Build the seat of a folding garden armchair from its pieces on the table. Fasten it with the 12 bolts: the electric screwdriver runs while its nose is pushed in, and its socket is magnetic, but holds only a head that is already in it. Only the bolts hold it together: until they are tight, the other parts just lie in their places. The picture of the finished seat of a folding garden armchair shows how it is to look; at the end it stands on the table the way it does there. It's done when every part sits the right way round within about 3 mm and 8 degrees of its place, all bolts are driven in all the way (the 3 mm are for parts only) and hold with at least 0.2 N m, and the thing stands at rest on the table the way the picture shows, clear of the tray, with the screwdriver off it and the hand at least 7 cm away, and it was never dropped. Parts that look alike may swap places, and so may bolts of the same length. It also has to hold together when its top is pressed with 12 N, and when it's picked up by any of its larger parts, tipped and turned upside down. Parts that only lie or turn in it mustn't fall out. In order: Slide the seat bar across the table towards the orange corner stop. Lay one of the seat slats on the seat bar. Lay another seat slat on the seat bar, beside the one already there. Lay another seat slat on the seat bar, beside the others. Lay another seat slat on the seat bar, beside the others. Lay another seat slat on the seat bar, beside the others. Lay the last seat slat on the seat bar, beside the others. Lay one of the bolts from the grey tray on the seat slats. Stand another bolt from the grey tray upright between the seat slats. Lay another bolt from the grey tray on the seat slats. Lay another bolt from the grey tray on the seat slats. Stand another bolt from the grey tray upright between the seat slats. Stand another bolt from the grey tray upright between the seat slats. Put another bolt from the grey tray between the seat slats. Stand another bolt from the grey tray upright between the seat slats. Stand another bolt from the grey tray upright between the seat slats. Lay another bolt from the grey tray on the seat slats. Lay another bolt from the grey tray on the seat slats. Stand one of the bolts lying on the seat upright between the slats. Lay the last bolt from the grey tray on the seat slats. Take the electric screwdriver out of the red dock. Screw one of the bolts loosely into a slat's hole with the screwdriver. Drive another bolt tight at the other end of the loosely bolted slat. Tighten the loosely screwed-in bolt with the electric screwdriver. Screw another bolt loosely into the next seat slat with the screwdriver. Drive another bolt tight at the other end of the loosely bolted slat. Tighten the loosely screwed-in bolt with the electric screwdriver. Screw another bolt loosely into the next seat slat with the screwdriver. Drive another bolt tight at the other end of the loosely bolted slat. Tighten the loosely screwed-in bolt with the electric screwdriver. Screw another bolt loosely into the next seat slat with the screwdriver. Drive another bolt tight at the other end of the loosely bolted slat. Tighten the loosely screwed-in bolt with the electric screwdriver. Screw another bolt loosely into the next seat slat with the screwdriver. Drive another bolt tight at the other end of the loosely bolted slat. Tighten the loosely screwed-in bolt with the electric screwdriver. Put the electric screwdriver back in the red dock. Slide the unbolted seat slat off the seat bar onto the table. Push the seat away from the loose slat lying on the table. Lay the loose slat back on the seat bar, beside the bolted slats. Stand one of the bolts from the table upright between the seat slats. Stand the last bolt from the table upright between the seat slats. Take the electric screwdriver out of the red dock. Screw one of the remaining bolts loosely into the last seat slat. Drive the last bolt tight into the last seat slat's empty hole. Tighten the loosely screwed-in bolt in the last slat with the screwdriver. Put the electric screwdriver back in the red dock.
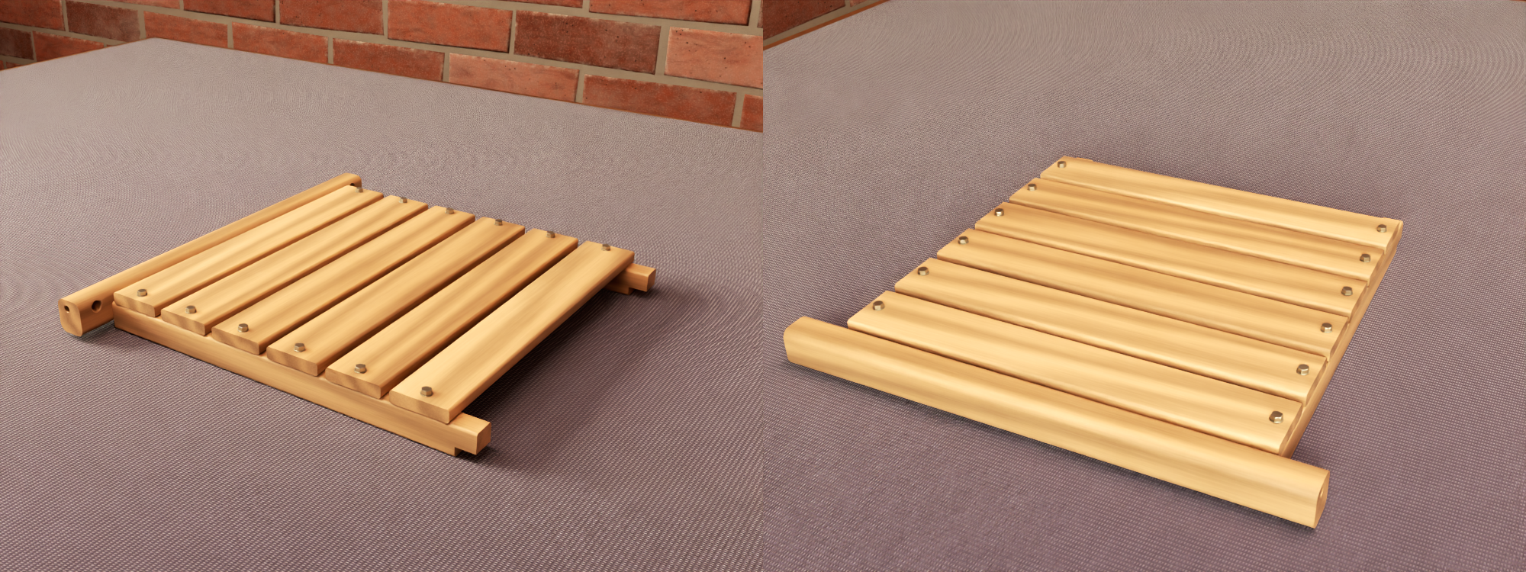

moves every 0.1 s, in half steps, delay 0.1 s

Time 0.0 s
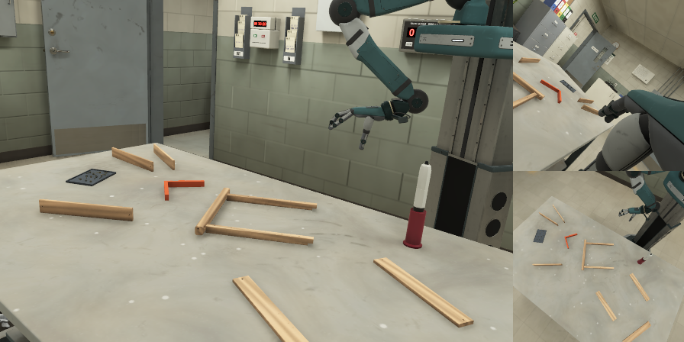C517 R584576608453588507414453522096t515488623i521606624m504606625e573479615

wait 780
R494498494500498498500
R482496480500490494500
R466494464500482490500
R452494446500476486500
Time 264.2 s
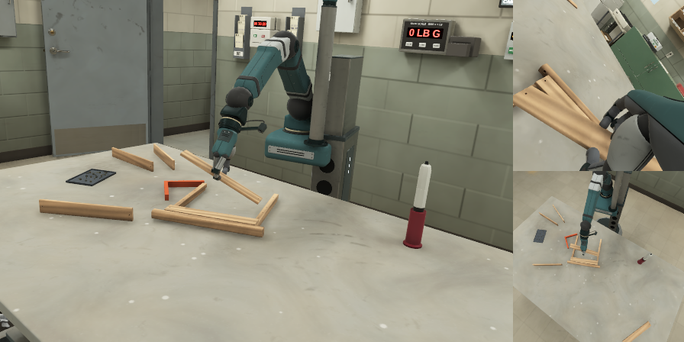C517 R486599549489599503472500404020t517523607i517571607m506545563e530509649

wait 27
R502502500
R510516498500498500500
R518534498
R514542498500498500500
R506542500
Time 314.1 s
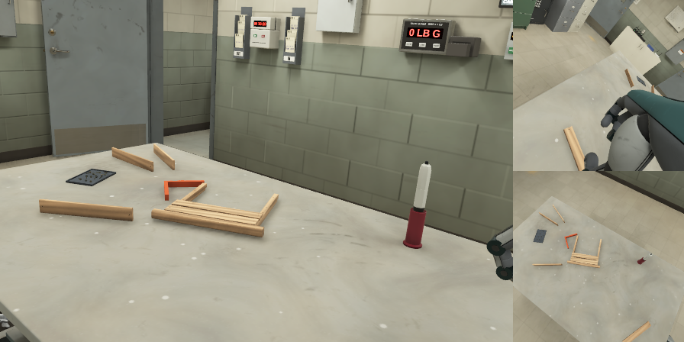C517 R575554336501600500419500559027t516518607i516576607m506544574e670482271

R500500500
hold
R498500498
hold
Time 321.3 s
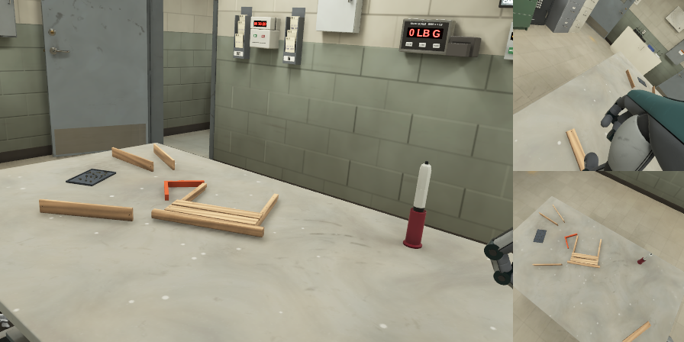C517 R574554334500600500419500559027t516518607i516576607m506544574e669482269

R500542526496512504500t500499500
R500564542496516504500
R502576552496520506500
R502586558496522506500
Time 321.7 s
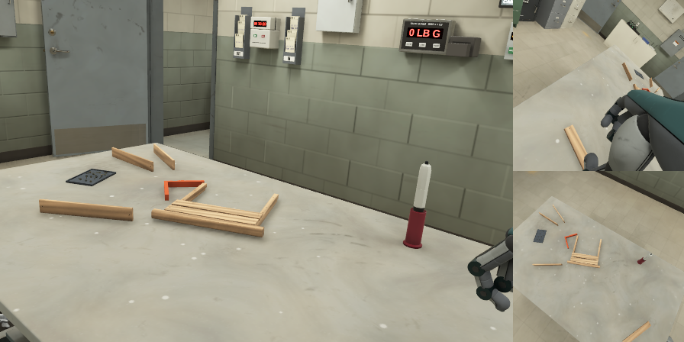C517 R573565342497600497426500567028t516517607i516576607m506544574e663483274

R502590560494522506500i500501500
R502590562496522506500
R504588562496522508500
R504586562496522508500
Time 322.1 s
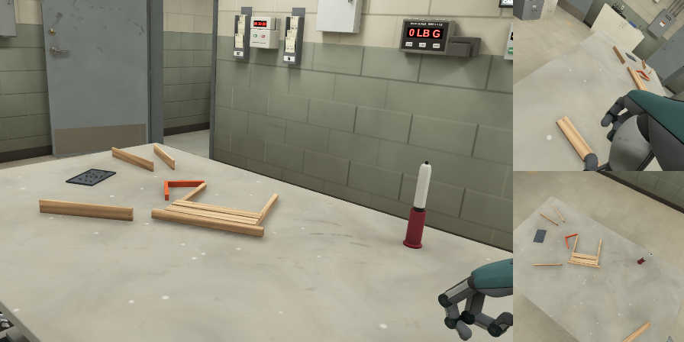C517 R573581352493600494436500577029t516517607i516577607m506544574e655485282

R502584562496520508500
R500586562496520508500
R500586560496520508500
R502584556496518508500
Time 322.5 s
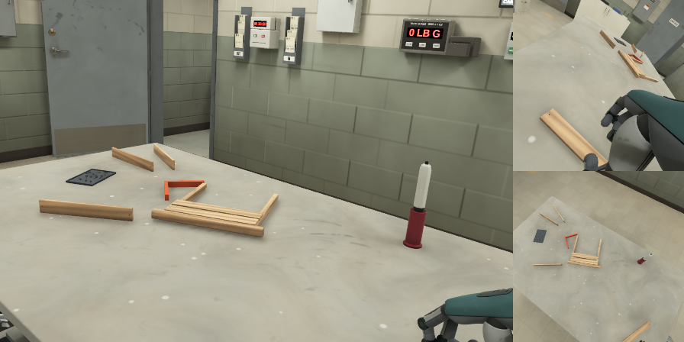C517 R572599364487599491448500585029t516517607i516577607m506544574e645490295

R502576550498516506500t500499500i500501500
R504558540498512506500
R504540530500510504500
R504520516
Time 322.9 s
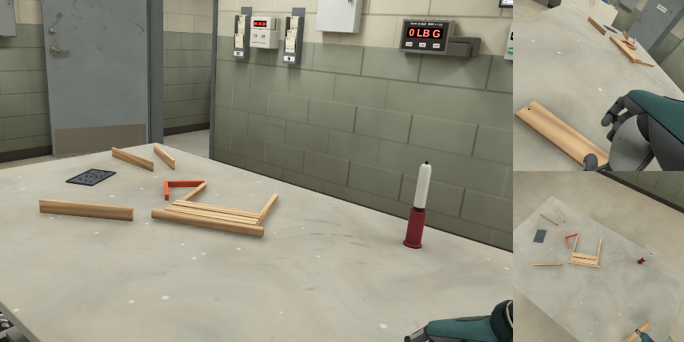C517 R572613374482598491457501590030t516516607i516578607m506544574e637499306

hold
hold
hold
hold
hold
hold
R500500500
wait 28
R500502500
R502514498
